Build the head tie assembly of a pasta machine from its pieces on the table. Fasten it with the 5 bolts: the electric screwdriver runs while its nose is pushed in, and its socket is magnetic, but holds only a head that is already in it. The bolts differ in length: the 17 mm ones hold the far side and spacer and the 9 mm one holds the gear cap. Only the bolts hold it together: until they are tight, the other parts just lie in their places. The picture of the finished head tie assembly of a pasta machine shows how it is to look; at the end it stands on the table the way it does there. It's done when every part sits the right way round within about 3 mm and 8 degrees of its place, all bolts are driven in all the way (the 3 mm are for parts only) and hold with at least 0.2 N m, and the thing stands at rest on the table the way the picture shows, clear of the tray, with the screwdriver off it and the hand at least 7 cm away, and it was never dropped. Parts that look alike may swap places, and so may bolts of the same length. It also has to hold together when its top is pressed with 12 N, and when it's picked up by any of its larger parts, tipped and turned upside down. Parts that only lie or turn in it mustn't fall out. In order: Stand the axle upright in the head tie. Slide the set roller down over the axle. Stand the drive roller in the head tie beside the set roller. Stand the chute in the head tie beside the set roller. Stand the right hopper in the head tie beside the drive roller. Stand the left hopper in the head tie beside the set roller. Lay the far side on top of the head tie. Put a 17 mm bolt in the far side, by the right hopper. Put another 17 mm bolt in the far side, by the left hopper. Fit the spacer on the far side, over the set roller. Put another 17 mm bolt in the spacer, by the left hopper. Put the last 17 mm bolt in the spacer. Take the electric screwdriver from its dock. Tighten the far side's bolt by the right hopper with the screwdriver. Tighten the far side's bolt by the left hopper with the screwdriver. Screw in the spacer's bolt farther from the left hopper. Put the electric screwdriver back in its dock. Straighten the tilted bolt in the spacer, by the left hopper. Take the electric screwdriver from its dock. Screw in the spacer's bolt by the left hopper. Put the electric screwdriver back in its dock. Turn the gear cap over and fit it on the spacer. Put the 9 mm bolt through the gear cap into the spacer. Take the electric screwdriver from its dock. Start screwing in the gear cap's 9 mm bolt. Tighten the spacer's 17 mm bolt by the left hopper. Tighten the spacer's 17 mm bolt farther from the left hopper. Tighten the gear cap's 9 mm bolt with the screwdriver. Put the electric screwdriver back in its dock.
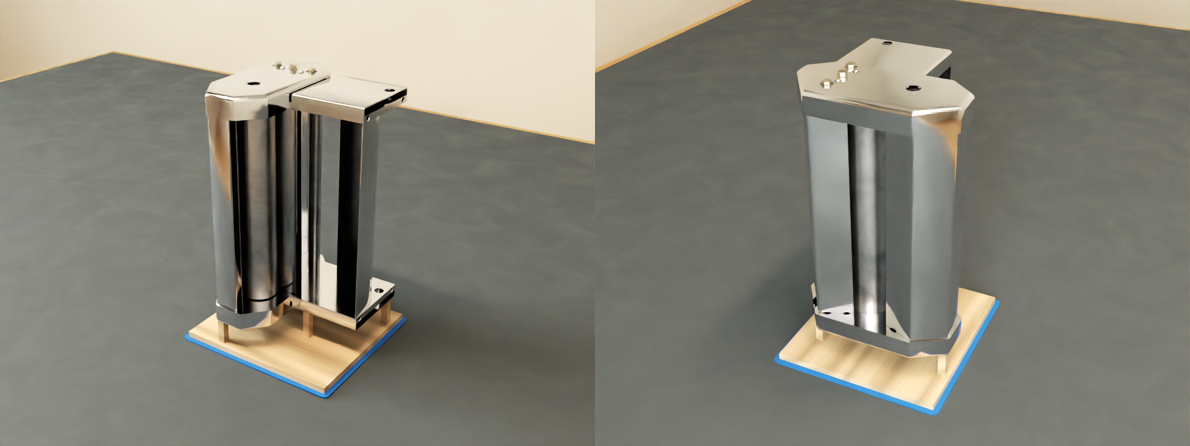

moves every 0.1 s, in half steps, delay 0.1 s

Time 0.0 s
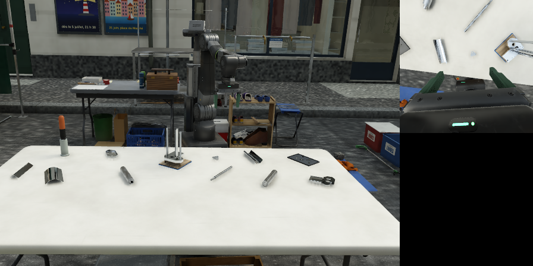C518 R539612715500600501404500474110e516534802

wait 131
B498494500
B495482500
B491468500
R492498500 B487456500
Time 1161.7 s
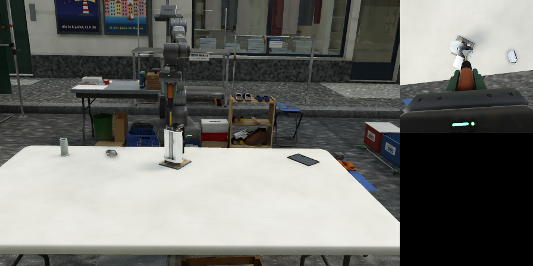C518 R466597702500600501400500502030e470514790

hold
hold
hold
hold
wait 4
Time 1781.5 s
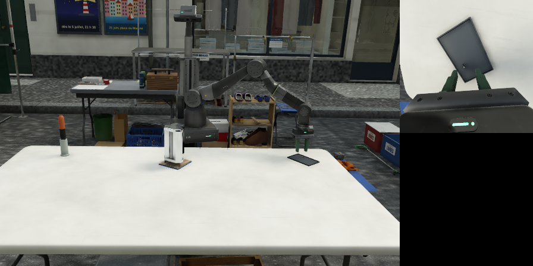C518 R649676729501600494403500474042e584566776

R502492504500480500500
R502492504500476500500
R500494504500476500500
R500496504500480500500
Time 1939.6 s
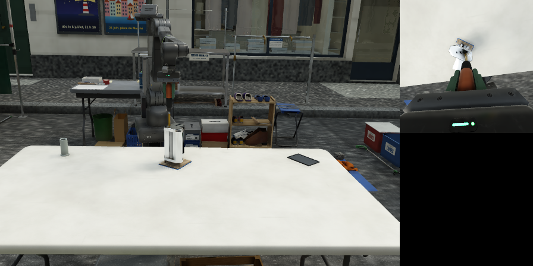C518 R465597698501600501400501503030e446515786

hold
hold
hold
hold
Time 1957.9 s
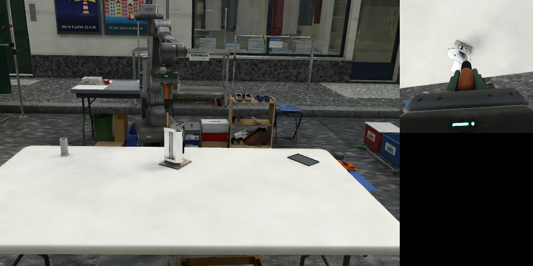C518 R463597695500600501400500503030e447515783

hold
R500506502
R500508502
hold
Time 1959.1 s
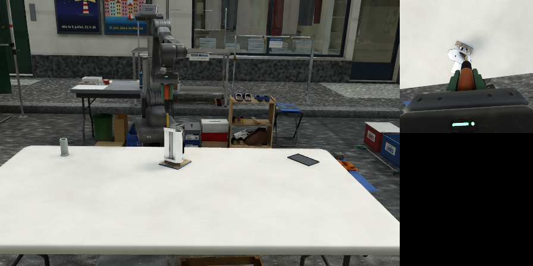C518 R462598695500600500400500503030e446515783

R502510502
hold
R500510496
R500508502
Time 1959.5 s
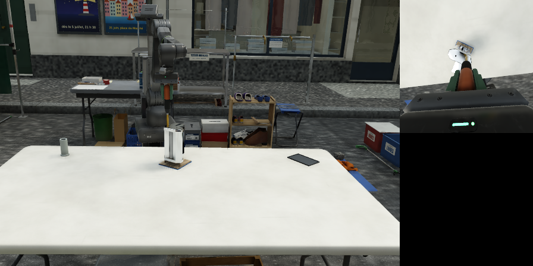C518 R462598694500600499400500503030e447515783

R506510506
R508510505
R500510502
R494510504
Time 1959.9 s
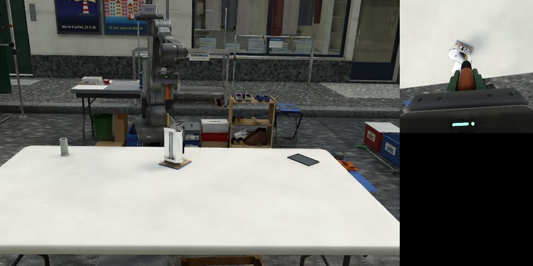C518 R463598694500600500400500503030e447516782

hold
hold
hold
hold
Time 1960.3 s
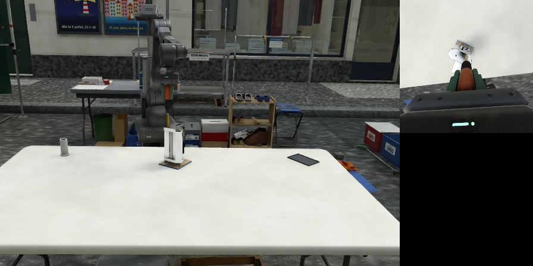C518 R463598694500600499400500503030e447515783

hold
hold
hold
hold
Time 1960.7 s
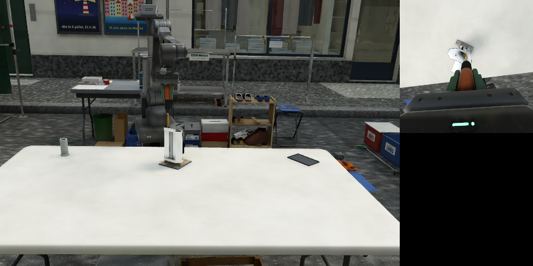C518 R463598695501600500400501503030e447516782

hold
hold
hold
hold
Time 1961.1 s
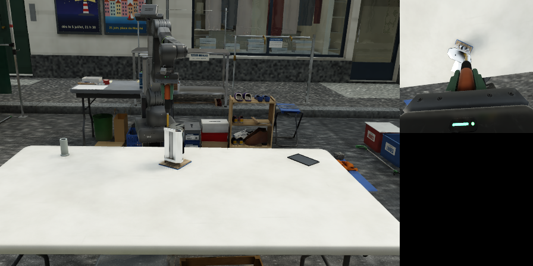C518 R463598695501600501400501503030e447516782

hold
hold
hold
hold
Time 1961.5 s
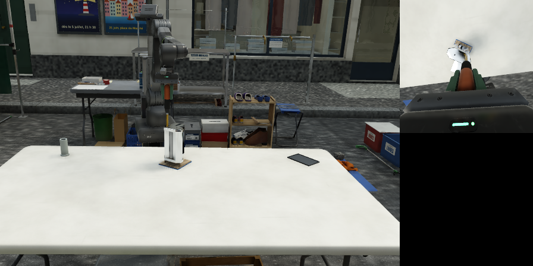C518 R463598695501600501400501503030e447515782

hold
hold
hold
hold
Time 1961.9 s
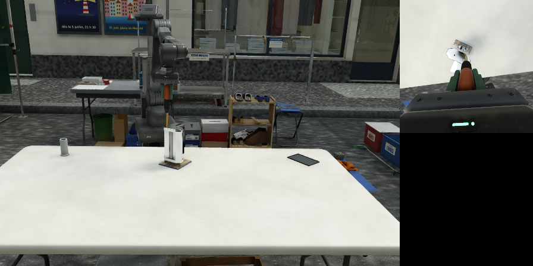C518 R463598695500600502400500503030e447516782

hold
hold
hold
hold
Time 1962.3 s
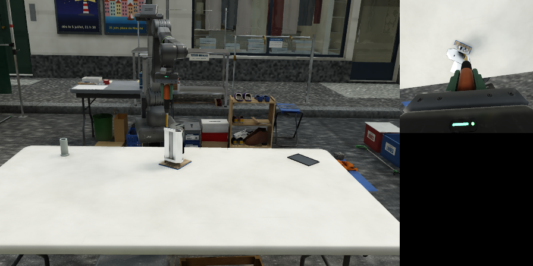C518 R463598695500600502400500503030e447516782

hold
hold
hold
hold
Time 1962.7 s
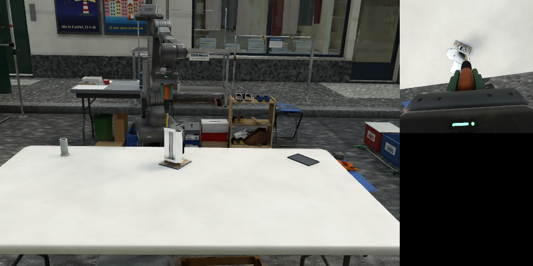C518 R462598695499600502400499503030e447515783

hold
hold
hold
hold
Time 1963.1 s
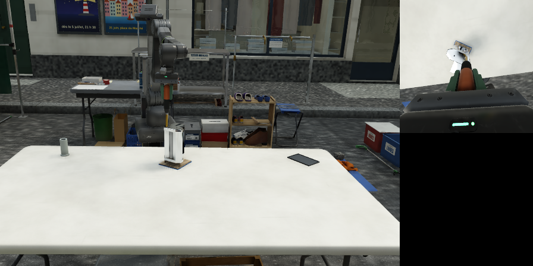C518 R463598695500600502400500503030e447516782

R498502498
R498494502
R502490500
R502490500
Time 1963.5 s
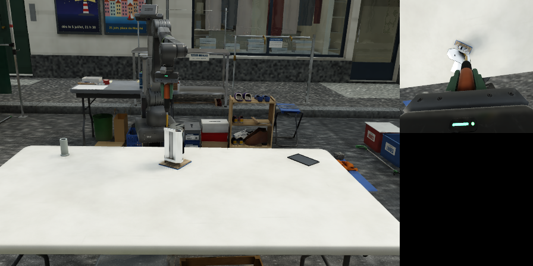C518 R463597695500600501400500503030e447516782

R498486502
R498486502
R500490502
hold
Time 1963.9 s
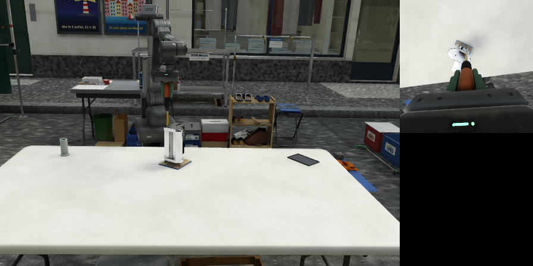C518 R463595694500600501400500503030e447515783

hold
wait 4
R498500504
R496502504
R496500504
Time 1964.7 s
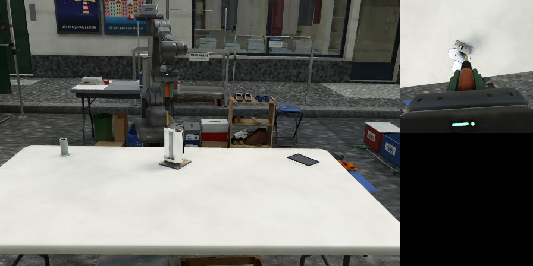C518 R463595695500600501400500503030e447515783

R498498504
hold
hold
R500498502
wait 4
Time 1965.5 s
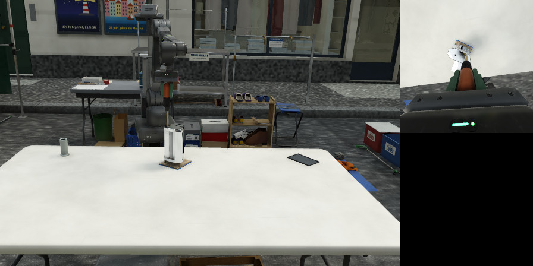C518 R463595695500600501400500503030e446515783

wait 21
R498500502
R498502502
R498502502
R500502504
R500502504
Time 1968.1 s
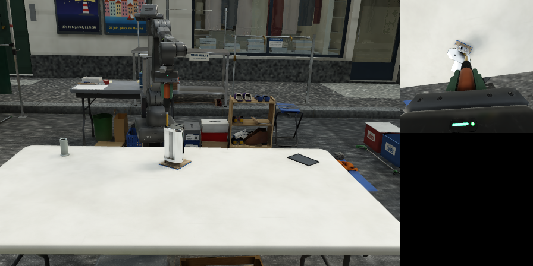C518 R462596695500600501400500503030e447515783

R500502502
hold
R500498502
hold
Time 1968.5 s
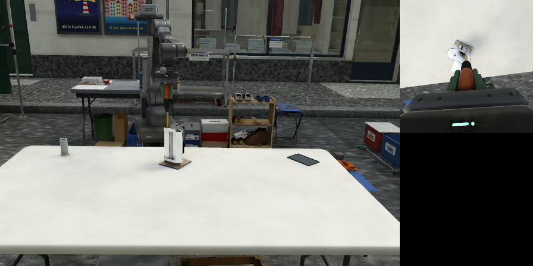C518 R463597695500600501400500503030e447515783

hold
hold
hold
hold
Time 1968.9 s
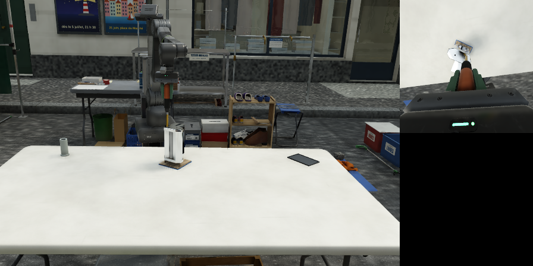C518 R463597695500600501400500503030e447515783

hold
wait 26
R498498502
R498500502
R498504502
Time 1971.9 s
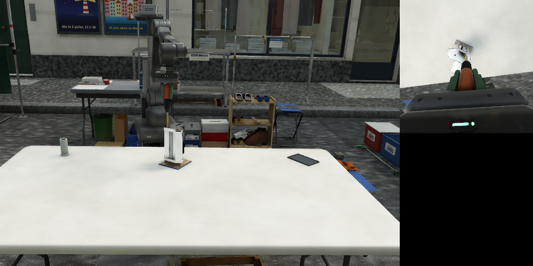C518 R463597695500600501400500503030e447515783

R498508502
hold
R498506500
R498506502502500502500
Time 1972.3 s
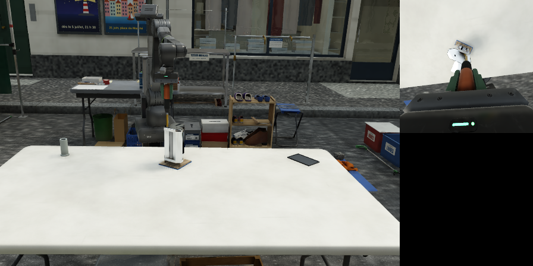C518 R462597695500600501400500503030e446515783

R500508502
hold
R498508500
R500508506
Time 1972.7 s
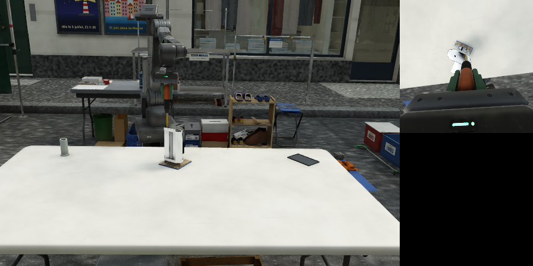C518 R462598695500600501400500503030e447515783

hold
R498508504
R498508506
R498508502
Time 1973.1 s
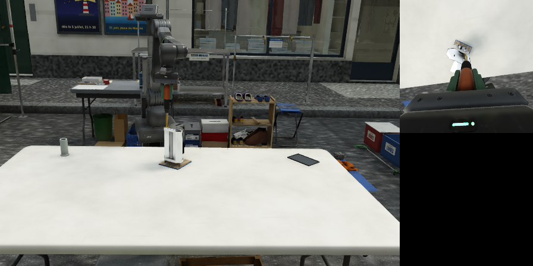C518 R463598695500600502400500503030e447515783

hold
R496510504
R500510498
R496508494
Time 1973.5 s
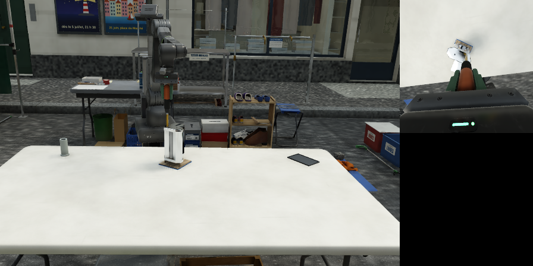C518 R463598695501600502400501503030e447515782

R498508500
R506510504
R506510498
R500510502
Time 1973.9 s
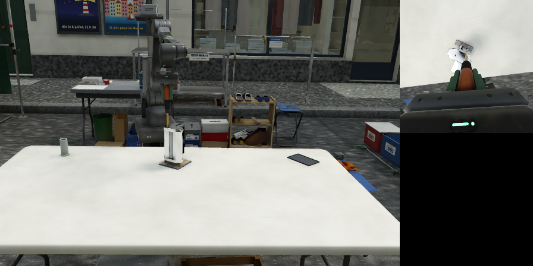C518 R463598694501600501400501503030e447516782

R503510508
R502508504
R494510504
R496510504
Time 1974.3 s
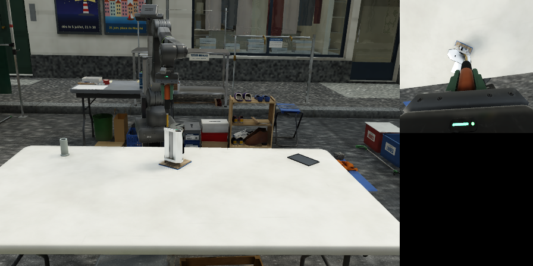C518 R463598695499600500400499503030e447515783

hold
hold
hold
hold
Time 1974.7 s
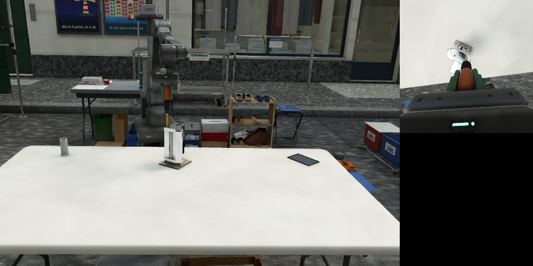C518 R462598695500600501400500503030e447516782

hold
hold
hold
hold
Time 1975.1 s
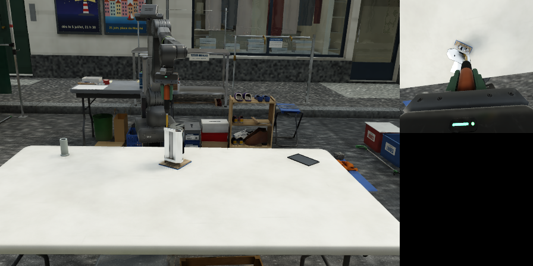C518 R462598695500600501400500503030e447515782

hold
hold
hold
hold
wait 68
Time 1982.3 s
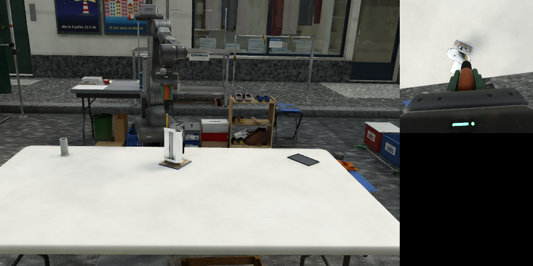C518 R462598695500600501400500503030e447515782

hold
hold
hold
hold
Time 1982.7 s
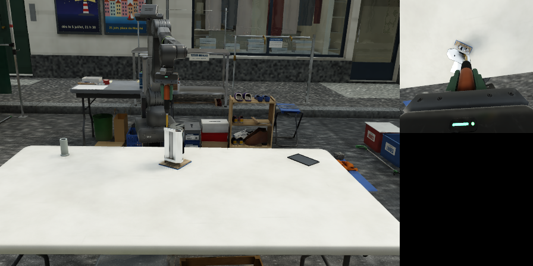C518 R462598695500600501400500503030e447515782

hold
hold
hold
hold
